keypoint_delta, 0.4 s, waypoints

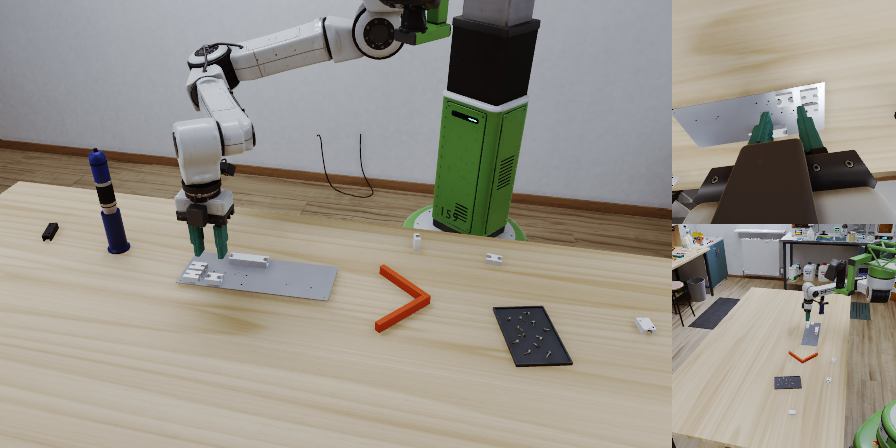R -244 634 928, 0 100 0, -98 0 19, 36. Base. Camera 721, 0 53 85, 100 0 0

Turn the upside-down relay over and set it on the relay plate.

R500500500501500501501500500 B476538500
